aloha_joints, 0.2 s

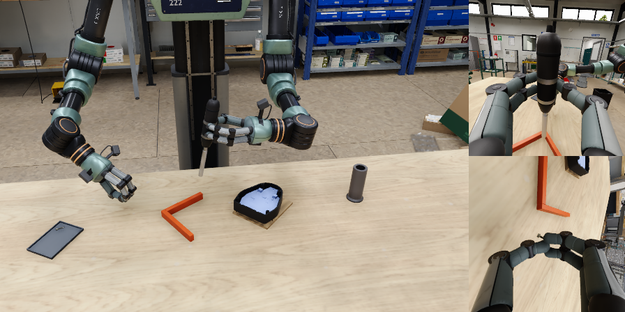R joints -3 22 85 71 -65 -64, 479 -229 73, 36 66 -66, 52 45 73, 0, tips 0 -4 129, 12 4 130, -12 3 129. L joints 10 -3 76 97 -88 -5, 477 -14 265, 5 -99 16, -100 -5 1, 25, tips 0 21 145, 12 -21 145, -12 -21 146. Torso joints 807. Base. Camera 1353 -86 720, -84 12 -52, 14 99 0
[0.166, -0.046, 1.321, 1.692, -1.529, -0.083, 0.19, 0.000, 0.021, 0.145, 0.012, -0.021, 0.145, -0.012, -0.021, 0.146, -0.050, 0.392, 1.477, 1.234, -1.137, -1.118, 0.00, 0.000, -0.004, 0.129, 0.012, 0.004, 0.130, -0.012, 0.003, 0.129, 0.807, 0.000, 0.000, 0.000]

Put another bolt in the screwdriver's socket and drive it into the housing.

[0.157, -0.048, 1.313, 1.725, -1.544, -0.100, 0.08, 0.000, -0.007, 0.133, 0.012, 0.002, 0.136, -0.012, 0.002, 0.137, -0.095, 0.369, 1.496, 1.317, -1.069, -0.933, 0.00, 0.000, 0.001, 0.126, 0.012, -0.002, 0.127, -0.012, 0.000, 0.128, 0.807, 0.000, 0.000, 0.000]
